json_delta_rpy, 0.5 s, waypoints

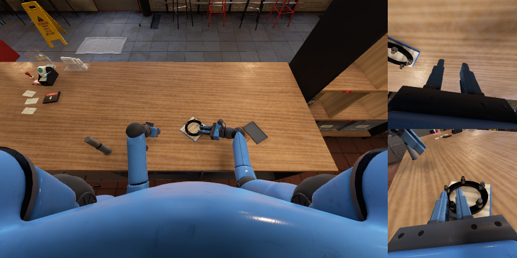R 501 -45 68, 27 92 -30, 96 -28 1, 19. L 470 228 111, 45 -10 -89, 23 97 1, 35. Base. Head 0 62. Camera 95 0 846, 47 0 -88, 0 -100 0

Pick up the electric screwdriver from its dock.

{"right": {"position": {"x": 24.1, "y": -7.2, "z": -16.2}, "rotation": {"roll": -9.0, "pitch": 2.9, "yaw": -4.9}, "grip": 0.03}, "left": {"position": {"x": -47.7, "y": 108.5, "z": 35.2}, "rotation": {"roll": 0.0, "pitch": -1.1, "yaw": 24.4}, "grip": 0.62}, "base": {"forward": 0.0, "left": -0.1, "turn_left": 0.0}, "head": {"pan": 0.1, "tilt": 0.1}}
